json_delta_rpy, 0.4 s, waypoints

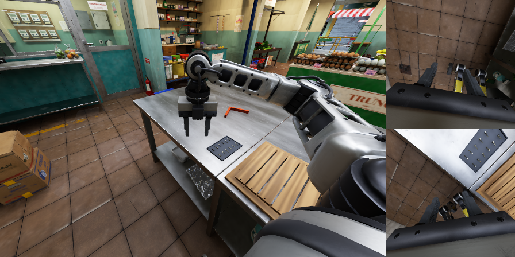R 404 -253 930, 0 0 -100, -54 -84 0, 54. L 379 286 931, 0 0 -100, 5 -100 0, 60. Base. Head -33 36. Camera 114 -48 1205, 67 -44 -59, -55 -84 0

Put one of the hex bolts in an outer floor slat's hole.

{"right": {"position": {"x": -9.0, "y": -9.4, "z": 0.6}, "rotation": {"roll": 0.0, "pitch": 0.1, "yaw": -1.7}}, "left": {"position": {"x": 7.4, "y": -9.8, "z": 0.7}, "rotation": {"roll": -0.1, "pitch": 0.1, "yaw": -1.8}}, "base": {"forward": 40.5, "left": 0.8, "turn_left": 1.8}, "head": {"pan": 0.1, "tilt": 0.0}}
